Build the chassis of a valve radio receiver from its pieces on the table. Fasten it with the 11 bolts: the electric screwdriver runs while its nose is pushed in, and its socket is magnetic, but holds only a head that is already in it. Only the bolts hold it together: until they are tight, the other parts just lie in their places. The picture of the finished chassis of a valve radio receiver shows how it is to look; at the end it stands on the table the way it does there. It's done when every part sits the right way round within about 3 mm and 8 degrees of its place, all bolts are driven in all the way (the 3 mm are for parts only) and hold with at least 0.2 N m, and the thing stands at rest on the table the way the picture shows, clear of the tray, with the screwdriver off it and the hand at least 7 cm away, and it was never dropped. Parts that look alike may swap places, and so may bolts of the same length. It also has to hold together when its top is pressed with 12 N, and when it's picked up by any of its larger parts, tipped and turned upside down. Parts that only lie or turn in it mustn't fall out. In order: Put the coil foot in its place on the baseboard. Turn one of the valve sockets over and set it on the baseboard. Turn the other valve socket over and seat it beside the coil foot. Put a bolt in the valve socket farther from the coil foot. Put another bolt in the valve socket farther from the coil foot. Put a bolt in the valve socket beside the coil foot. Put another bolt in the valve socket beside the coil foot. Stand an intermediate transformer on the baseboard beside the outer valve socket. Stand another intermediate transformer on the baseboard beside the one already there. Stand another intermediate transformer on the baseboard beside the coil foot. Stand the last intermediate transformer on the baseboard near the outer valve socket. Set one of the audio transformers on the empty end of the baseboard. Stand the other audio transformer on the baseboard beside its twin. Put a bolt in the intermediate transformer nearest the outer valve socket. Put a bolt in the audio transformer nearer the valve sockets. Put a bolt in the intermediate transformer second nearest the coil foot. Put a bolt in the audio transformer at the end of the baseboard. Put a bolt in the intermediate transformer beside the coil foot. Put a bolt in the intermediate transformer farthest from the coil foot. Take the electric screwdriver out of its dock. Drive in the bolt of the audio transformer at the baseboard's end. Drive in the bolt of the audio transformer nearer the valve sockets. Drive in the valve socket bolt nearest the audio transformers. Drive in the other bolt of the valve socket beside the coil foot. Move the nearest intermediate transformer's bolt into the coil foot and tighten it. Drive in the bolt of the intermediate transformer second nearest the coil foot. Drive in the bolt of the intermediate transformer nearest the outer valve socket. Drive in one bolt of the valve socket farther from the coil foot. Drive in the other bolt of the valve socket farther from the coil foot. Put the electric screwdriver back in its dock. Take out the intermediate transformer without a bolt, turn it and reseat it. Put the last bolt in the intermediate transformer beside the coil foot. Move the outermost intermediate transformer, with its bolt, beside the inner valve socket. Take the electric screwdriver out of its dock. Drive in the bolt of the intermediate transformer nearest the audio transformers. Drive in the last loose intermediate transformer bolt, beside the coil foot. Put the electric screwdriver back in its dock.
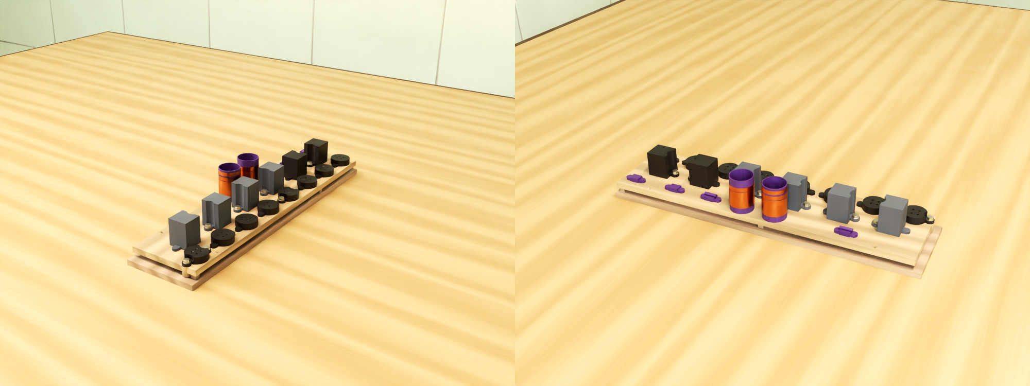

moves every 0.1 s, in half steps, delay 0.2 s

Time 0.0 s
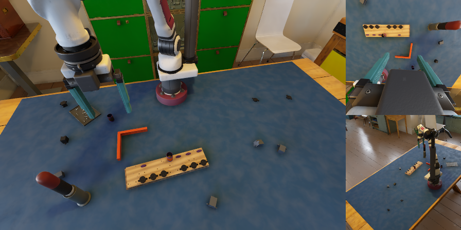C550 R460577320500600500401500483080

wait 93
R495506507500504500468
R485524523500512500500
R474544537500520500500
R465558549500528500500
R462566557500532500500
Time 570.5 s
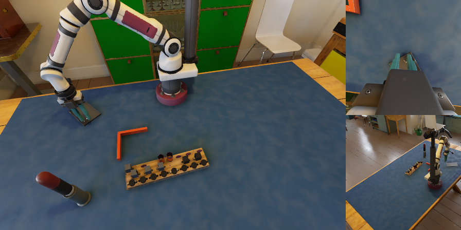C550 R395644373502600498402502480019

R495518512
R498506504
hold
hold
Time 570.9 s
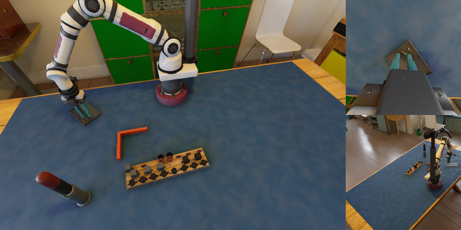C550 R392648378500600500401500488019

hold
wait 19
R498506501
R498510501
R498512501
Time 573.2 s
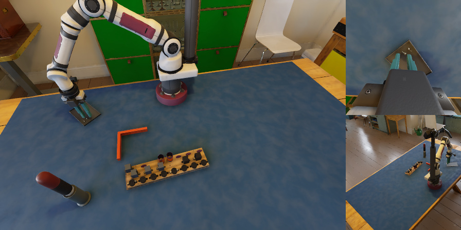C550 R392649378500600500401500488019

R500512500
R500510500
R500508500
hold
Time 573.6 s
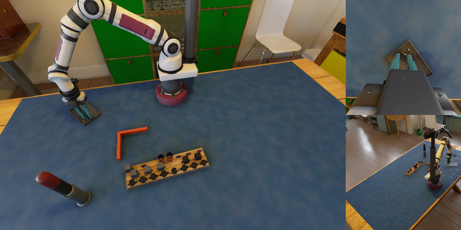C550 R392651378500600500401500488019

R500502500
R500500500500500500497
hold
R500500500500500500497
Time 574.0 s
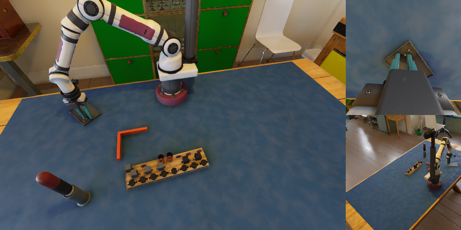C550 R392652378500600500401500488019

hold
R500500500500500500497
hold
R500500500500500500497
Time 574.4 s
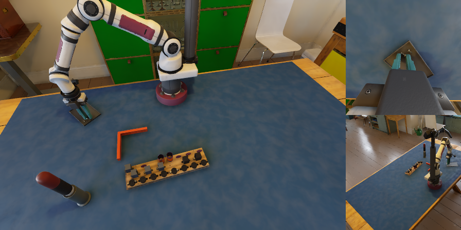C550 R392652378500600500401500488011

hold
R500500500500500500497
hold
hold
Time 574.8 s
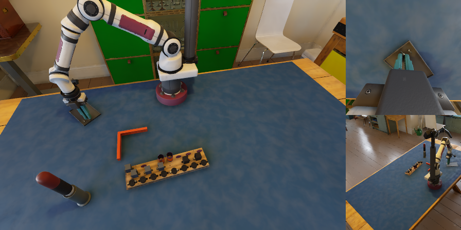C550 R392652378500600500401500488007

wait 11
R500500500500500500520
hold
hold
hold
